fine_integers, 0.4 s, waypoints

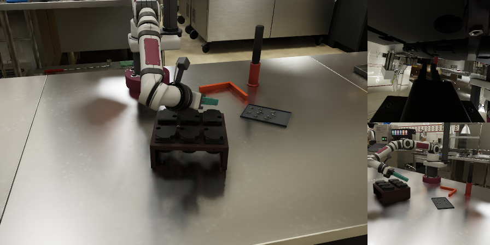R 420 125 117, -55 72 -42, -77 -64 -8, 9. Camera 1201 -133 531, -84 19 -51, 22 98 1
42005,12474,11717,-20914,9114,12784,908

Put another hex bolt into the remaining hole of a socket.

40026,18091,11012,-24628,5070,10211,954
